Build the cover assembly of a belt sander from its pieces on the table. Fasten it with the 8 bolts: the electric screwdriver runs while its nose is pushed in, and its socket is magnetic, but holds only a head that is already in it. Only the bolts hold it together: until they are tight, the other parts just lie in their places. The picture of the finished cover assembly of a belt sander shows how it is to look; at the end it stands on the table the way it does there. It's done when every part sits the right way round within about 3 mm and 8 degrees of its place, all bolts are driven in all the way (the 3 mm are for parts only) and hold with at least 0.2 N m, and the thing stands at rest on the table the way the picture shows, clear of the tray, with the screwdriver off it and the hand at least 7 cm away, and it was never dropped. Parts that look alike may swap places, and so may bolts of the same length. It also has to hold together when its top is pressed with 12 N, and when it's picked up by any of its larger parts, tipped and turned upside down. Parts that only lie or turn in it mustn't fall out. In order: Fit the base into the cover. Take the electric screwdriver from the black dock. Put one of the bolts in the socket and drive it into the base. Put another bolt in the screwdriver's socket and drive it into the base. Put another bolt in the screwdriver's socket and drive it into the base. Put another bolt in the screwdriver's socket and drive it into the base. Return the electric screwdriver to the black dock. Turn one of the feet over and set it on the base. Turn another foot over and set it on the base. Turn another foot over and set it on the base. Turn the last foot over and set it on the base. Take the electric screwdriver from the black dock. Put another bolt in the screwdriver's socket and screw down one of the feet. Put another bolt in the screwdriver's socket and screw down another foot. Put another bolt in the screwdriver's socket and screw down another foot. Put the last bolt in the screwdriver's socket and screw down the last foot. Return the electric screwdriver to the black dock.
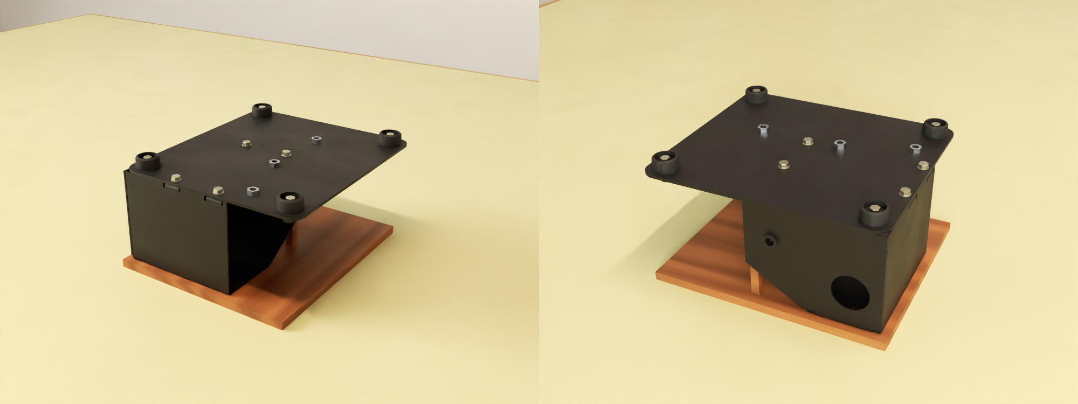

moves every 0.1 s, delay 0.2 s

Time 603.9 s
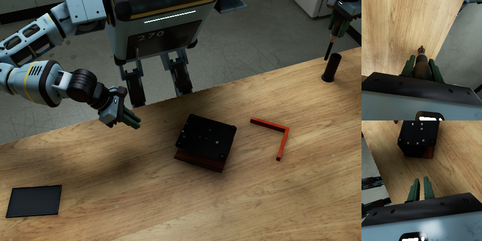C550 R468730437564577500500500400011e360693460 L628696505501600501458500591035e624674575

L512499509
L519500515
L525502520e494498515
Re500502500 L518508515
L507514507e495498511
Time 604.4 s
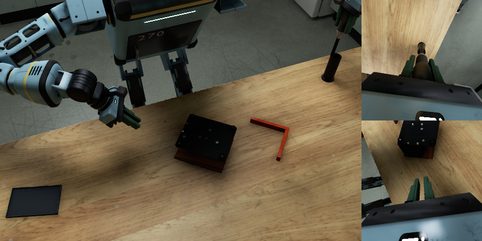C550 R468730437564577500500500400011e360693460 L636696511501600501458499591035e623675579

Re500502499 L501519501
L500521499e496497508
Re500503499 L500525499
L501526499e496495508
Re500503500 L500529500
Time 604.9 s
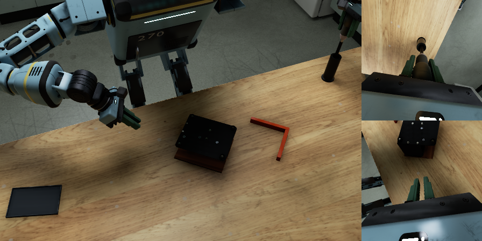C550 R468730438564577500500500400011e360692460 L641705515501600501458499591035e621675585

L500526500e497496506
L500526500
L500520500
L499512501
hold
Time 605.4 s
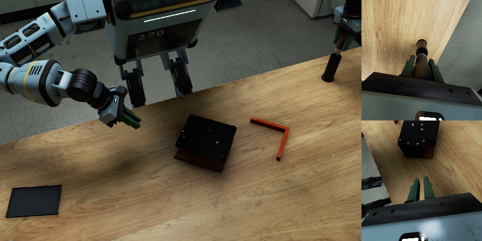C550 R468729437564577500500499400011e360692460 L641720515501600501458500591035e620674588

hold
hold
hold
L500501500
L500504499
L500505500
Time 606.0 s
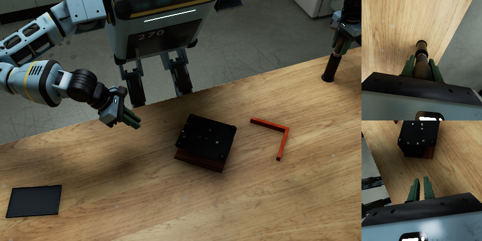C550 R468730438564577500500500400011e360692460 L641723515501600501458500591035e619674589

L500505500
L500505500
L500505500
L499504500
L500499500
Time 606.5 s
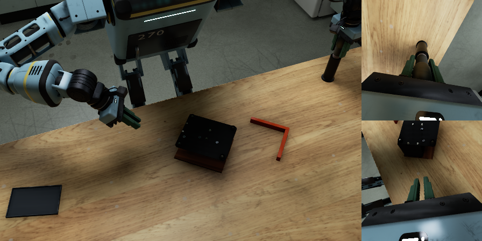C550 R468730438564577500500500400011e360692460 L641726515501600501458499591035e619674588

hold
hold
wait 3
L499500499500500500517
hold
hold
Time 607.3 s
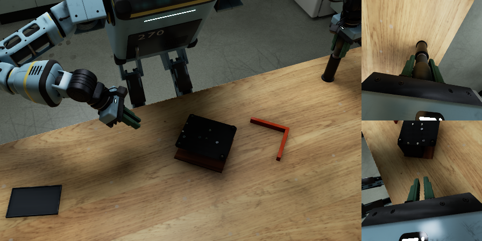C550 R468730438564577500500500400011e360692460 L641726515501600501458499591035e619673589

hold
L500500500500500500504
L500495500
L500488500
L500479500
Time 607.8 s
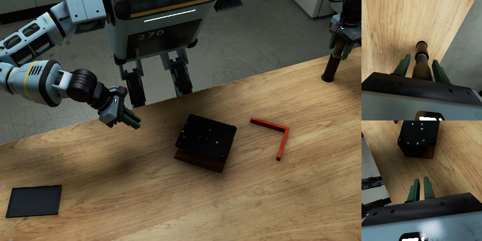C550 R468730438564577500500500400011e360692460 L641726515501600501458500591056e619674588

L500472500
L500468500
L500465500
L501465500
L501469501
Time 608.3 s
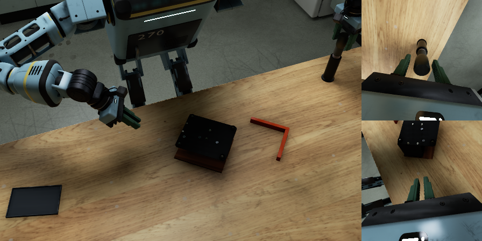C550 R468730438564577500500500400011e360692460 L641714515501600501458500591056e620673587

L500481500
hold
hold
hold
hold
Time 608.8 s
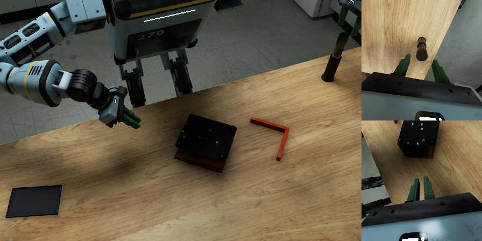C550 R468730438564577500500500400011e360692460 L641701515501600501458500591056e621673584

hold
hold
hold
hold
hold
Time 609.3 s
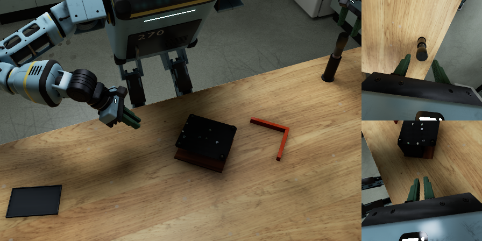C550 R468730438564577500500500400011e360692460 L641701515501600501458500591056e621673584

hold
hold
hold
hold
hold
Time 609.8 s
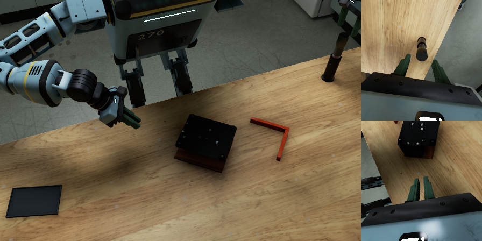C550 R468730438564577500500500400011e360692460 L641701515501600501458500591056e621673584

done
